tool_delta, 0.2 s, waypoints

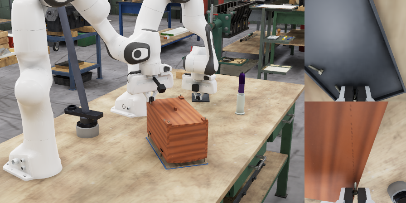R -11 561 1729, 1 100 0, -88 1 -48, 6. L 249 740 2294, 0 100 0, 84 0 -55, 6. Camera 757, 0 32 95, 100 1 0

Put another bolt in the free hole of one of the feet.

R499502500499499499494 L499499500500500500502
